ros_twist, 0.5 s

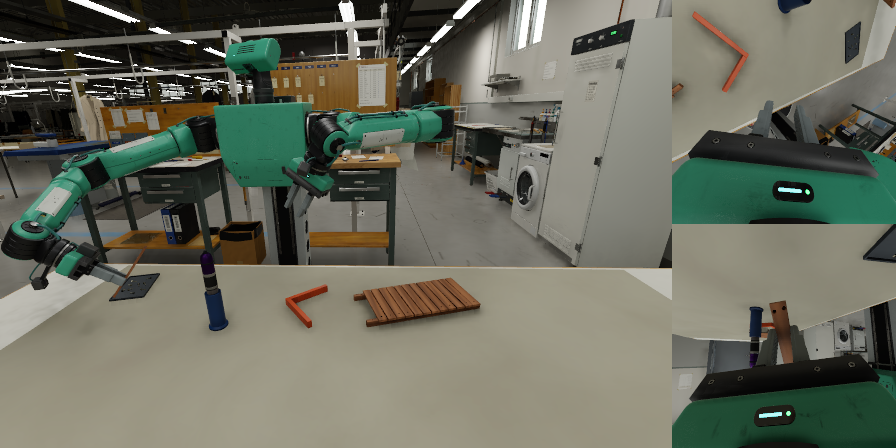R 639 -245 126, -28 73 -63, -87 -46 -15, 19. L 508 189 271, -13 -49 -86, -33 -80 50, 32. Base. Camera 1320 382 515, -94 -10 -33, -9 100 -4

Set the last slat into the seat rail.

right_twist: {linear: {x: -0.129, y: 0.187, z: 0.063}, angular: {x: 0.94, y: 0.76, z: -0.29}}
right_gripper: {position: 0.000}
left_twist: {linear: {x: 0.004, y: -0.106, z: 0.008}, angular: {x: -0.66, y: -0.39, z: -0.50}}
left_gripper: {position: 0.032}
cmd_vel: {linear: {x: 0.000, y: 0.000}, angular: {z: 0.000}}
